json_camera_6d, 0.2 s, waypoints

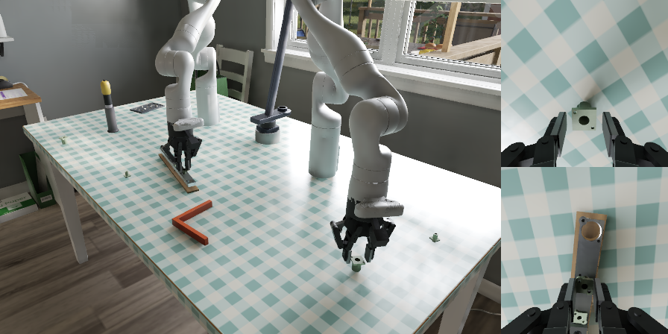R -211 -11 1189, 0 89 45, -82 25 -51, 19. L 235 186 825, 1 90 44, -100 4 -8, 39. Camera 1339, -1 -90 -44
{"right": {"position": [-0.211, -0.011, 1.189], "rotation": [0.568, 0.373, -0.733, -0.823, 0.253, -0.509], "gripper": 0.019}, "left": {"position": [0.235, 0.186, 0.825], "rotation": [0.088, 0.440, -0.894, -0.996, 0.045, -0.076], "gripper": 0.039}}

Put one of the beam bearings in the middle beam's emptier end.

{"right": {"position": [-0.211, -0.011, 1.189], "rotation": [0.568, 0.371, -0.735, -0.823, 0.254, -0.508], "gripper": 0.000}, "left": {"position": [0.235, 0.186, 0.825], "rotation": [0.088, 0.440, -0.894, -0.996, 0.045, -0.076], "gripper": 0.000}}
